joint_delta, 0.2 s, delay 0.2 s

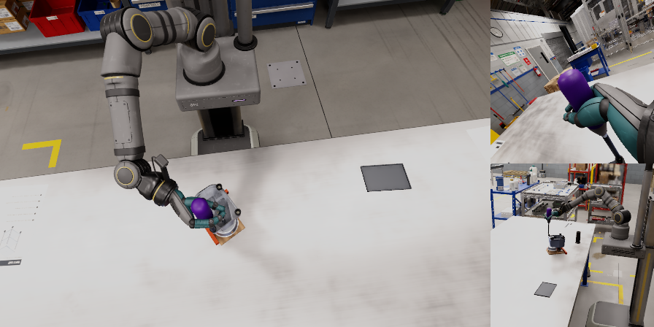R joints 37 51 28 82 71 56 -41, 608 46 284, -7 96 -26, 100 6 -6, 0, tips 13 38 104, 18 50 104, 4 43 103. Torso joints 580. Base. Camera 801 108 870, -46 0 -89, 9 100 -4

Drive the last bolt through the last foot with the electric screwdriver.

R501514502498504499486500t501508497i499497500m500499500
